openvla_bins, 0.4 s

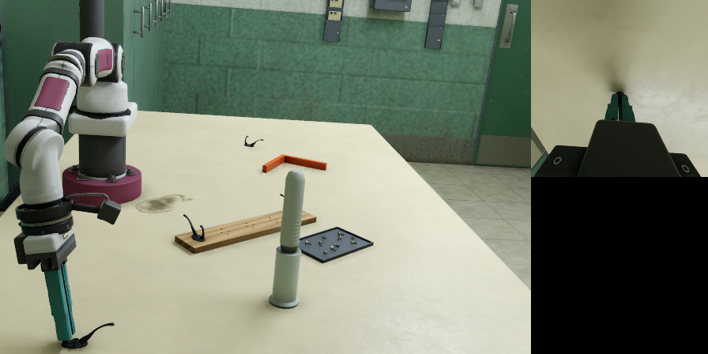R -266 201 839, 9 97 20, -1 -20 98, 4. Camera 1252, 8 -95 -31

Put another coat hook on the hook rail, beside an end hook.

133 117 127 128 125 127 0
